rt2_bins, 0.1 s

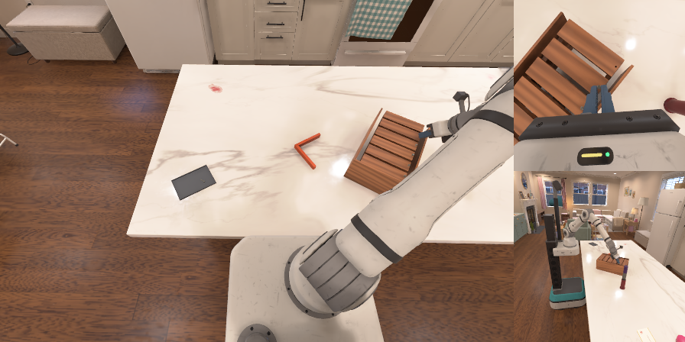R 541 -464 136, 47 8 -88, 16 -99 0, 6. Base. Head 0 58. Camera -7 150 759, 53 0 -85, 0 -100 0

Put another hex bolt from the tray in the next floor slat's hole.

0 128 128 127 128 128 128 255 128 128 128 128 128
